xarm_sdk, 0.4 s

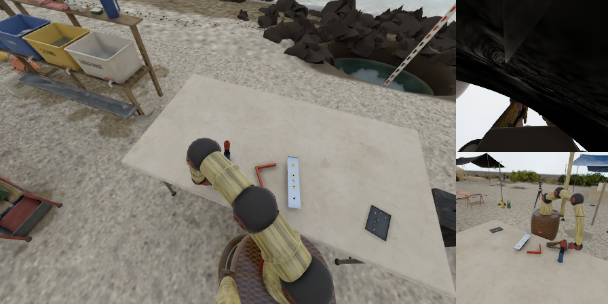R 407 152 20, 4 -97 -23, 86 15 -49, 14. Base. Camera 45 209 955, 52 8 -85, 16 -99 0
arm.set_servo_cartesian([407.3, 152.1, 20.0, -115.6, 57.2, 160.2])
arm.set_gripper_position(90)
base.move(0.0, 0.0, 0.0)

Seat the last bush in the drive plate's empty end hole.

arm.set_servo_cartesian([405.9, 167.4, 24.6, -115.8, 57.1, 160.0])
arm.set_gripper_position(92)
